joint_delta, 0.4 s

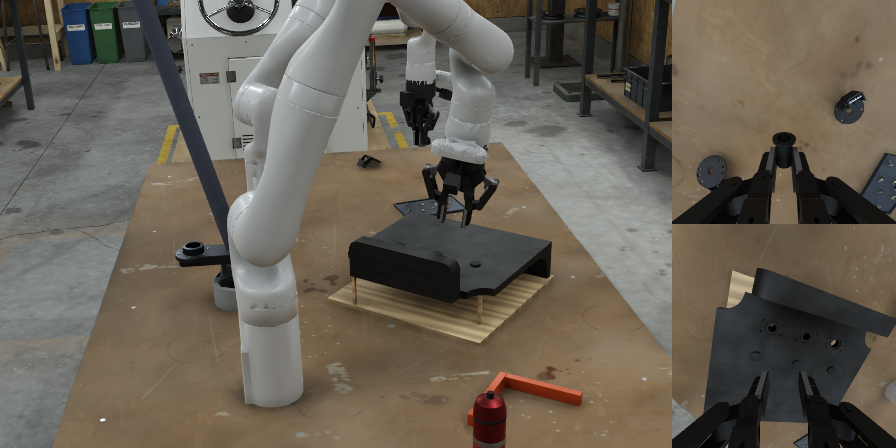R joints 11 24 -22 104 -3 54 38, 394 -90 190, -10 17 -98, -91 38 16, 32. L joints -36 44 12 84 -12 57 24, 450 668 93, -3 -8 -100, 47 -88 5, 16. Camera 100 -1606 814, 5 92 -38, 100 -7 -4

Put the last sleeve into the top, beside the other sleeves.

R427563433379361601595506 L508439443545518560598484
